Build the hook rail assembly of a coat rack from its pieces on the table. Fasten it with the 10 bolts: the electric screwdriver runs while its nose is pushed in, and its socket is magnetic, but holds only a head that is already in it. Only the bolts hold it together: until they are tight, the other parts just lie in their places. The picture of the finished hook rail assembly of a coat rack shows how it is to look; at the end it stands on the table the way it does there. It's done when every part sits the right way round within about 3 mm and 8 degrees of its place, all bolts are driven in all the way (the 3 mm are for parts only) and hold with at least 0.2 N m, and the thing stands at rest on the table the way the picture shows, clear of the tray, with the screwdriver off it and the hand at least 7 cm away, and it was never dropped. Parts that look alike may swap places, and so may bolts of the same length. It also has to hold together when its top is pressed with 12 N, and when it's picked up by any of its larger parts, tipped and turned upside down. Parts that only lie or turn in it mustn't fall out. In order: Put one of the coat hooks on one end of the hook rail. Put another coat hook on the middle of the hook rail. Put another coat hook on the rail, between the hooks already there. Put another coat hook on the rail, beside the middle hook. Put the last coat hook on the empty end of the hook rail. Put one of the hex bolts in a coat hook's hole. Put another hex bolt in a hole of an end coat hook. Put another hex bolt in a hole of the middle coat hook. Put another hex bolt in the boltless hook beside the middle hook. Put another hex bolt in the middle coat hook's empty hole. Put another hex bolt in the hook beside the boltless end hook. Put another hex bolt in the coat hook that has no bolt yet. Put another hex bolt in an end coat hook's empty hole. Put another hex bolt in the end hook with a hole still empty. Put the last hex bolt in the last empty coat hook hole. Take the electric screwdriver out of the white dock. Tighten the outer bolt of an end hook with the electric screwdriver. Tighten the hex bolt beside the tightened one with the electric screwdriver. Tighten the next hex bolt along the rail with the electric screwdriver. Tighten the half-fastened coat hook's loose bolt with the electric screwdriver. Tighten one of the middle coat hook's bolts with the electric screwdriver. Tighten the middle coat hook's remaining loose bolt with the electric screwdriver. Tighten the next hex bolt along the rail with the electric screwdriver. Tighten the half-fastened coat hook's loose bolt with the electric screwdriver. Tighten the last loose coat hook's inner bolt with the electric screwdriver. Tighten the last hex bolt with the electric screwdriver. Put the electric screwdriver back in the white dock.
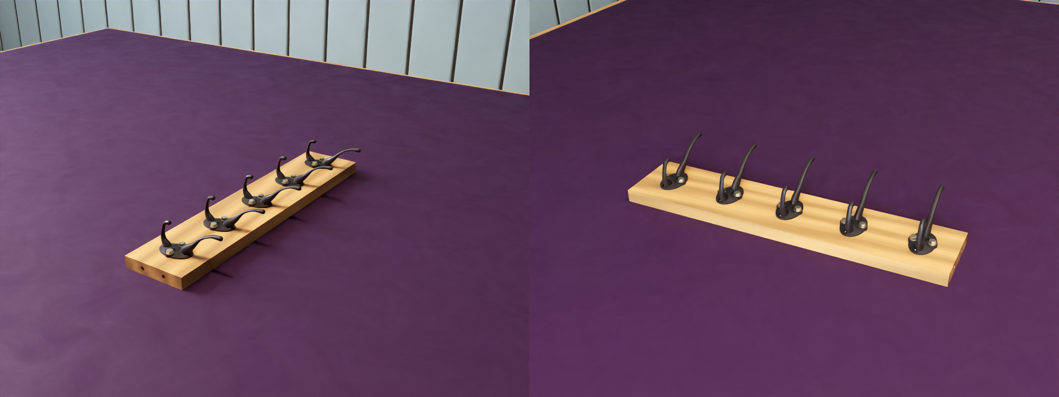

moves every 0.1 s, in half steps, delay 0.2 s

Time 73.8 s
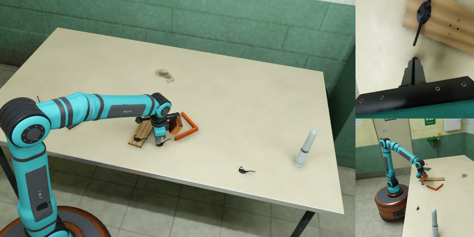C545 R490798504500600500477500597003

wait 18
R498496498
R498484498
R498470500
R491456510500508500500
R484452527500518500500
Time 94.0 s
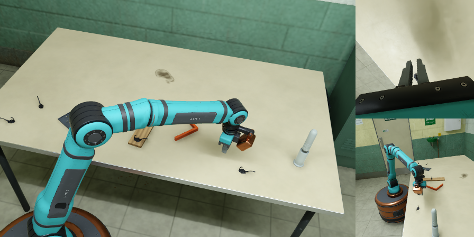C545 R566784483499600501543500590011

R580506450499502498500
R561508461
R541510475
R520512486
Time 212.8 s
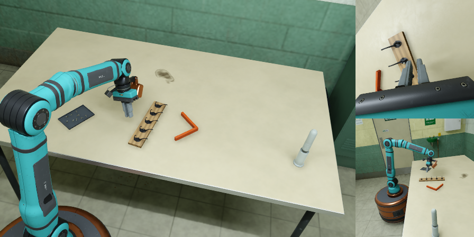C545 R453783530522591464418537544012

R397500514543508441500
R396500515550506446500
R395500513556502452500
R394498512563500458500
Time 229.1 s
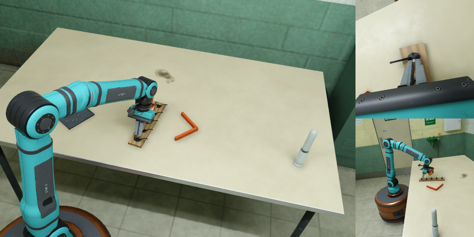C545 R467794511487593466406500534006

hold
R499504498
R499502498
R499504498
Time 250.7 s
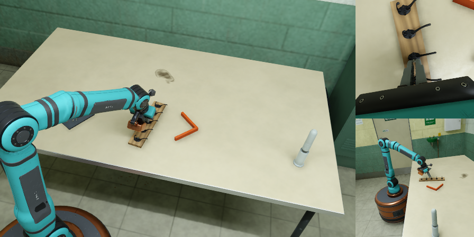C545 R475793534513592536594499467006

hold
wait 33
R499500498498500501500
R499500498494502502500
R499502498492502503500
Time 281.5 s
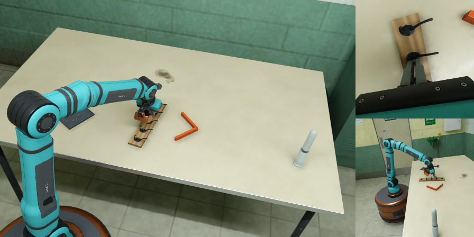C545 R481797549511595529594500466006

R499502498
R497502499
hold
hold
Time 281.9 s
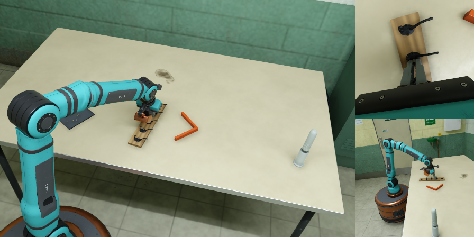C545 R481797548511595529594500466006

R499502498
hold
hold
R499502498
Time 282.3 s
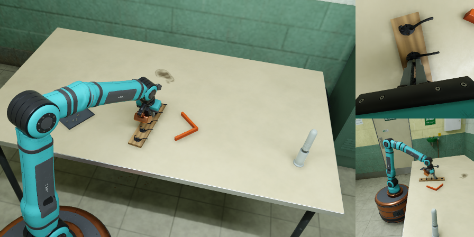C545 R480798549511595529594500466007

hold
hold
hold
hold
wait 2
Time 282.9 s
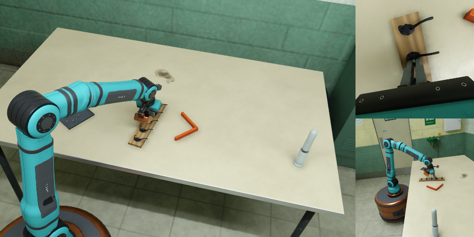C545 R481798548511595529594500466006

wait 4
R498500501
hold
R497498499
hold
R497498497
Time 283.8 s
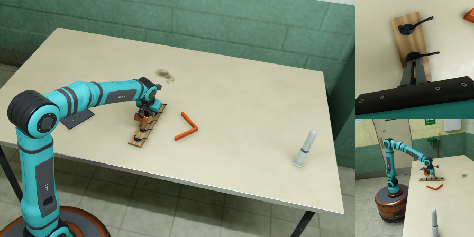C545 R480798549511595529594500466006

R499498496
R500498496
R501498497
R502498499
R501498502
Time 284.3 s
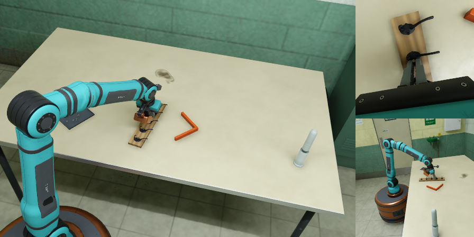C545 R480798548511595529594500466006

hold
R499498503
R498498501
R497498499
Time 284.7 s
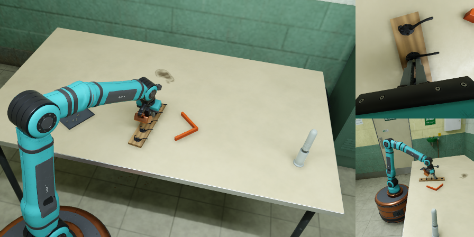C545 R481798549511595529594500466006

hold
R499498496
hold
hold
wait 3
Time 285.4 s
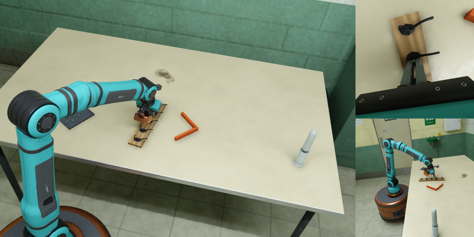C545 R480798549511595529594500466006

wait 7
R499498498500500500505
hold
hold
hold
hold
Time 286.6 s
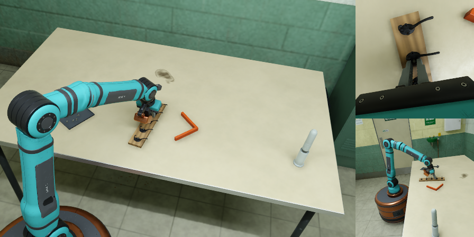C545 R481798548511595529594500466011

R499494498
R499490496
R499484496
R498480494
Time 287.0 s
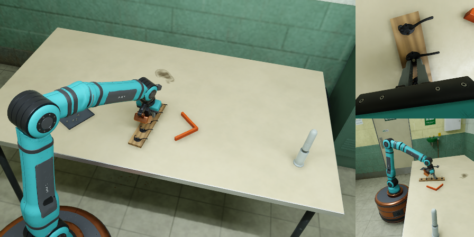C545 R481798548511595529594500466011

R498480494
R497482492
R498486494
R499490496
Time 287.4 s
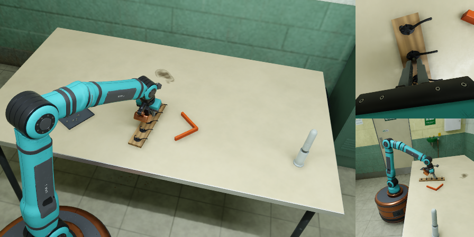C545 R480795548511595529594500466011

hold
R497496499
hold
hold
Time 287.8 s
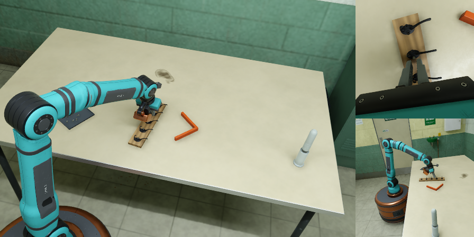C545 R480794547511595529594500466011

hold
hold
hold
hold
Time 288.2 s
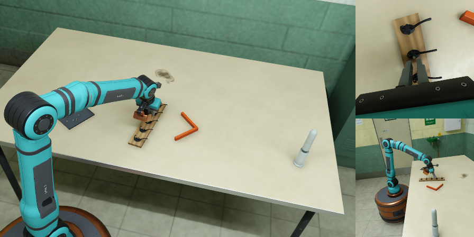C545 R480794547511595529594500466011

hold
hold
hold
hold
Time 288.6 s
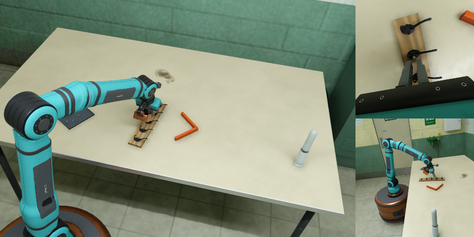C545 R480794547511595529594500466011

hold
hold
hold
hold
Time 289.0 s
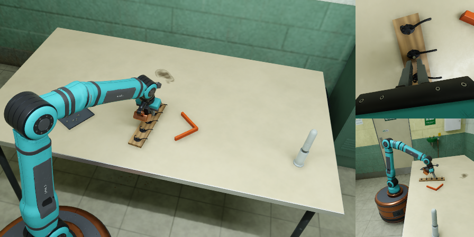C545 R480794547511595529594500466011

hold
hold
hold
hold
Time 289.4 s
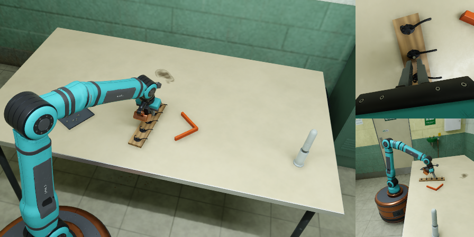C545 R480794547511595529594500466011

hold
hold
hold
hold
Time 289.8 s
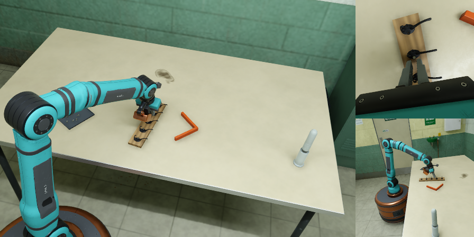C545 R480794547511595529594500466011

hold
hold
hold
hold
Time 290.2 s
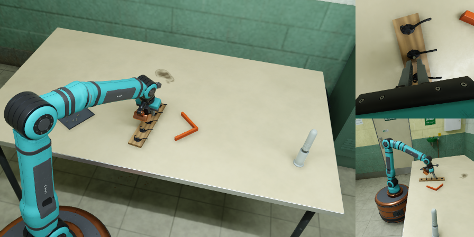C545 R480794547511595529594500466011

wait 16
R499496498
R499486498
R497470499
R487464499497488499500
R470466498495472498500
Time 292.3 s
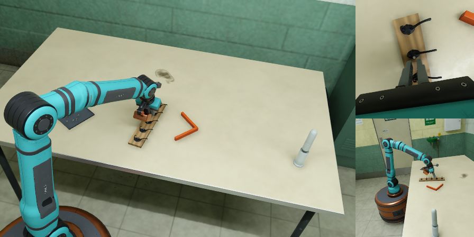C545 R480793547511595529594500466011

R449478499492448496500
R435488499492428496500
R426494499493412496500
R427496499496406497500
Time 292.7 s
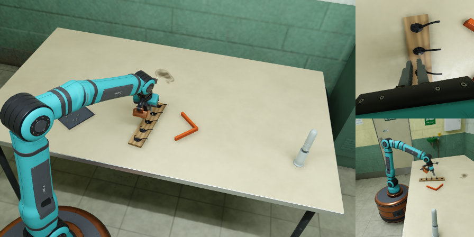C545 R475789547507596528598498483011

R430496499496402496500
R432498499498402498500
R434498499501400498500
R436498497504400500500
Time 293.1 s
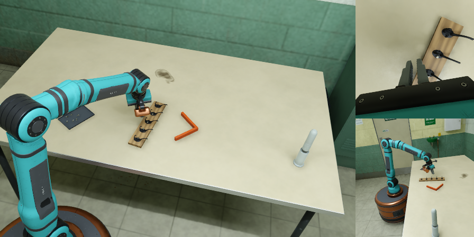C545 R464788547496597525594495533011

R439498497507400500500
R440500499512400501500
R442500498513400502500
R442500498517402503500
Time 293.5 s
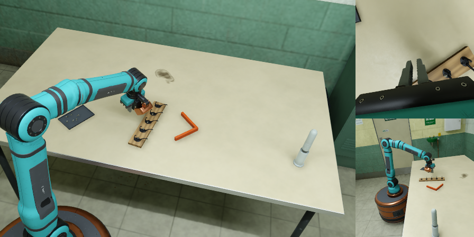C545 R454789547485596522563493577011

R444498498520402503500
R445498497523402504500
R446498498526402504500
R445498497529404505500
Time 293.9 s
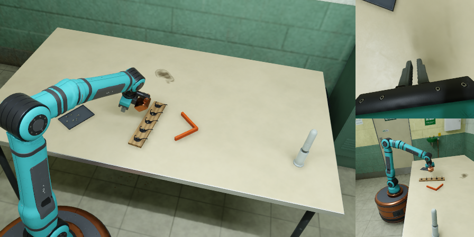C545 R445789547473595518515485598011

R446498498532404505500
R445496499533406508500
R446496500536406507500
R447496499538408509500
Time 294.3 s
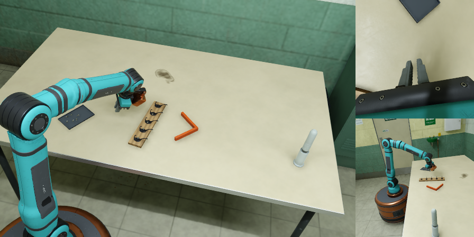C545 R437789547462591515464471589011

R446498499541410510500
R448500500543410511500
R446500499547412512500
R446500497548412512500
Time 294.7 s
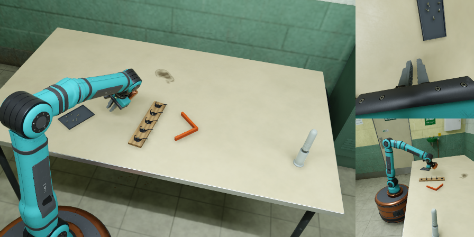C545 R428789547452587511429454553011

R444500497550414514500
R443498495554416514500
R443500496556418514500
R442498497557420515500
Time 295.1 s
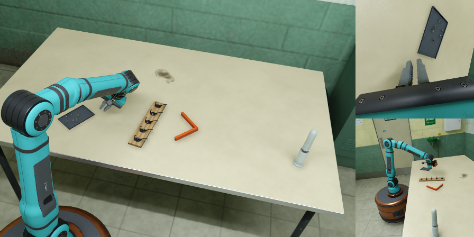C545 R420789547442581507419442501011

R441500498558422516500
R442500499560422517500
R442500499562424518500
R441498501563426519500
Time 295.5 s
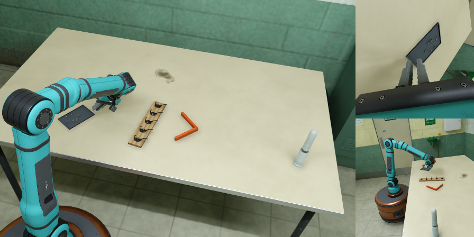C545 R410790547434575504434444450011

R435498500565428522500
R432500500565430521500
R432504495564434522500
R434504495560440519500
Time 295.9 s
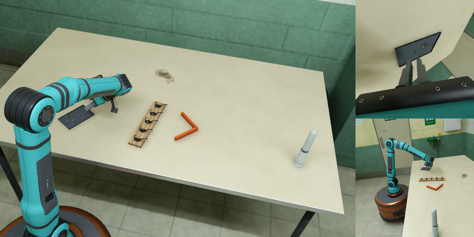C545 R401790547426567500467464413011

R440506495550450517500
R447508497540460514500
R462512497526474511500
R478516497514486506500
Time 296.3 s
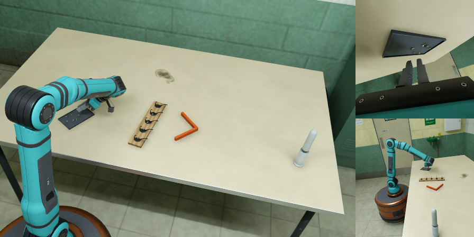C545 R390791547420560495500493400011

R490512497
R496508498
hold
hold
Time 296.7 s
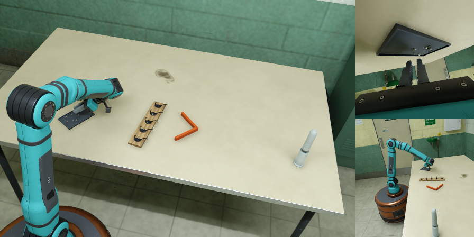C545 R386794547419558493509501400011

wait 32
R496498498
R494500497500502500500
R488502495
R484506495500504500500
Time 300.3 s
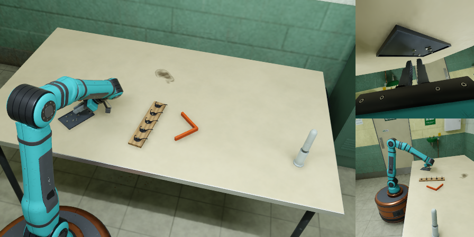C545 R386794547419558493509501400011

R478508494502504500500
R476510494502504500500
R476512494502504500500
R480514497500504500500
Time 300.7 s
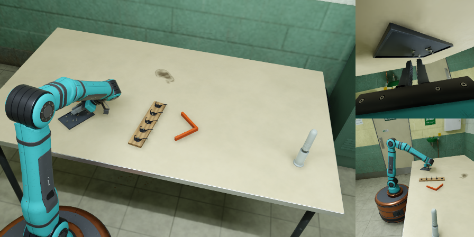C545 R383795546419558495507501400011

R486514497500504500500
R492512498
R498510498
R500506498
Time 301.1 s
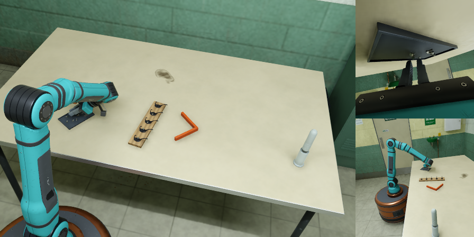C545 R381798546419558497505501400011

hold
hold
R498498498500500500497
hold
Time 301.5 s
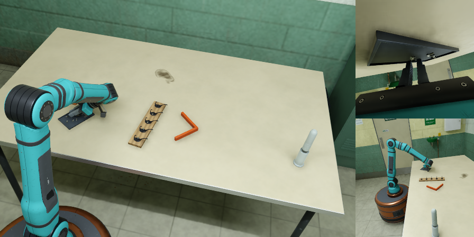C545 R380799546419558497505501400011

R500498498500500500497
hold
hold
R500498498
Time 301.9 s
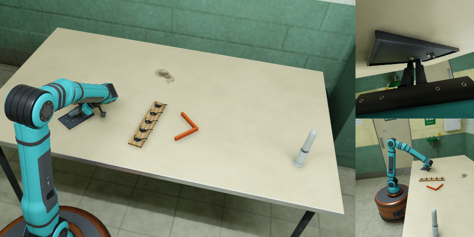C545 R380799546419558497505501400006

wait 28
R500488498
R500474498
R504452498496500498500
R512432499490500496500
R536432496479506489500
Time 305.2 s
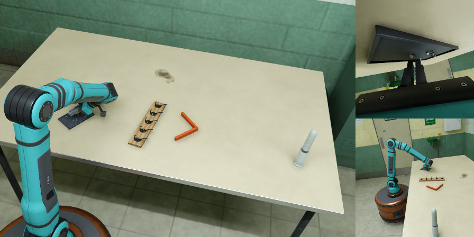C545 R380797546419558497505501400006

R570444493467516482500
R599462490457528476500
R612476490451536471500
R616484491447540467500
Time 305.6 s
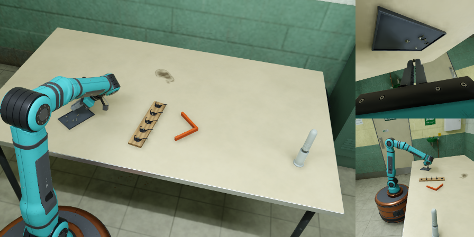C545 R387788546422562493500489401006

R616488492445542465500
R616490494443546460500
R618494493443548458500
R615496491446550457500
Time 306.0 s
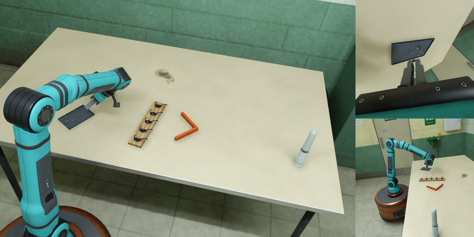C545 R405785545432572490475464410006

R615498492447552456500
R613498493452554454500
R612498491452556451500
R610498491456556451500
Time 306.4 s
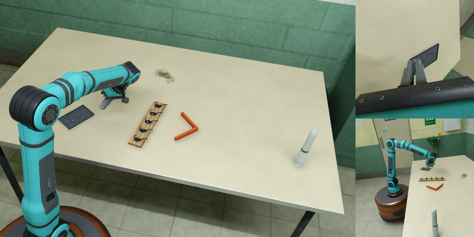C545 R423785544445582483443449435006

R610498491458558450500
R611500492462558450500
R613500493465560449500
R614502493469558449500
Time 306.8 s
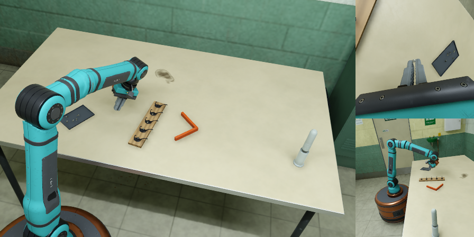C545 R441785542461589477416455470006

R617500493470558448500
R615502492475556452500
R612502493479552457500
R600504493484542466500
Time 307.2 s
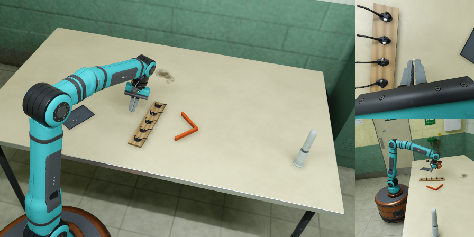C545 R459785541477593470403477506006

R584506492488532472500
R561516495493522481500
R536522495
R518528498
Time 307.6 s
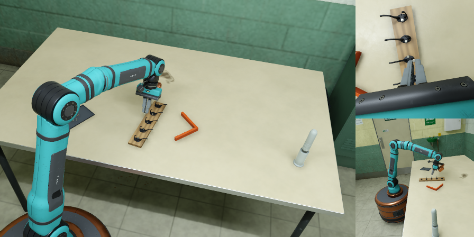C545 R474786540486593466405497530006

R508532499499500498500
R502532499
R499530498
R499522498
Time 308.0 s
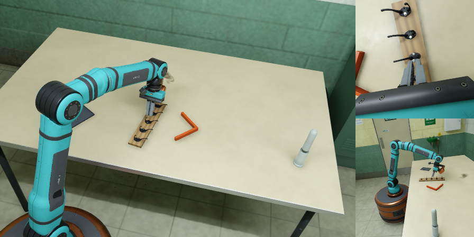C545 R478791540488593466406500533006

hold
R499504498
hold
hold
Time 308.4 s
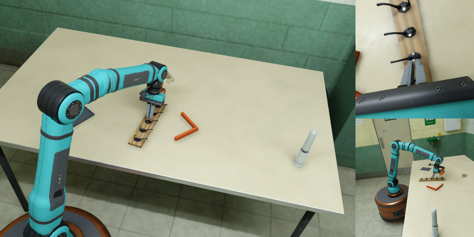C545 R478794540488593466406500533006

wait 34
R500500500
R499504503
R499506503
R498508501
R499506498
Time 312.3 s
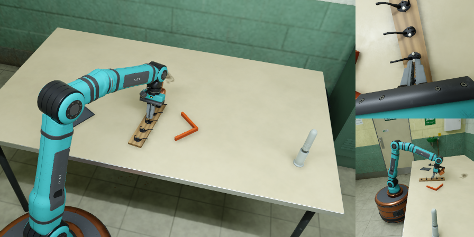C545 R478795540488593466406500533006

R497504499
R497504499
hold
R499502498
